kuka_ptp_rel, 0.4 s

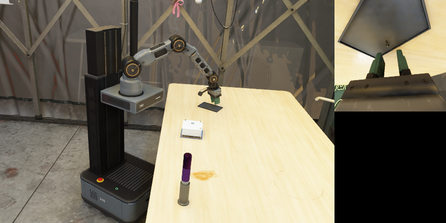R joints -48 57 80 6 28 163, 442 447 798, 14 24 -96, -86 50 0, 31. Torso joints 494. Base. Camera 1255 -1430 1613, -49 77 -41, 83 56 5

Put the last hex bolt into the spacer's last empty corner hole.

PTP_REL {A1 -0.12, A2 1.36, A3 -2.26, A4 -1.81, A5 3.18, A6 2.73}
GRIP(13.3)
